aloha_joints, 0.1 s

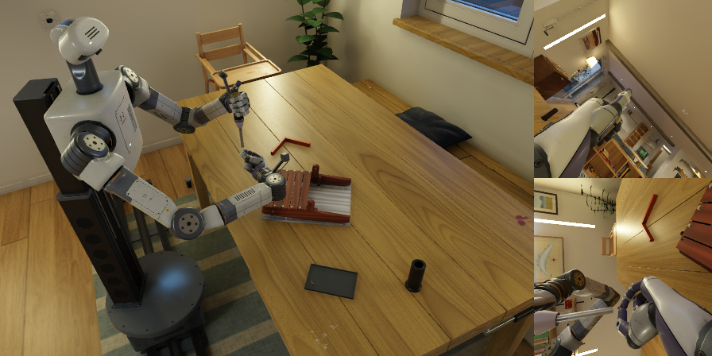R joints 44 14 -46 63 127 -86 38, 479 44 198, -78 51 36, 29 81 -52, 0, tips 19 41 106, 20 53 107, 7 45 62, -10 43 56, -22 42 51. L joints 30 26 -27 112 126 -37 18, 458 -3 415, -45 -86 23, -87 37 -33, 0, tips 69 -93 80, 22 -49 86, 5 -41 80, -11 -41 78, -29 -44 74. Torso joints 681. Base. Camera 565 -1159 1037, 0 78 -63, 100 -6 -7
[0.516, 0.455, -0.467, 1.959, 2.195, -0.641, 0.313, 0.00, 0.069, -0.093, 0.080, 0.022, -0.049, 0.086, 0.005, -0.041, 0.080, -0.011, -0.041, 0.078, -0.029, -0.044, 0.074, 0.763, 0.251, -0.805, 1.094, 2.219, -1.505, 0.668, 0.00, 0.019, 0.041, 0.106, 0.020, 0.053, 0.107, 0.007, 0.045, 0.062, -0.010, 0.043, 0.056, -0.022, 0.042, 0.051, 0.681, 0.000, 0.000, 0.000]

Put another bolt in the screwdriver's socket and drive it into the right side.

[0.519, 0.458, -0.468, 1.961, 2.193, -0.641, 0.315, 0.00, 0.065, -0.095, 0.080, 0.022, -0.047, 0.083, 0.005, -0.042, 0.074, -0.011, -0.041, 0.074, -0.029, -0.044, 0.072, 0.762, 0.252, -0.805, 1.095, 2.219, -1.504, 0.668, 0.00, 0.021, 0.054, 0.097, 0.021, 0.042, 0.100, 0.007, 0.045, 0.062, -0.010, 0.043, 0.056, -0.022, 0.042, 0.050, 0.681, 0.000, 0.000, 0.000]
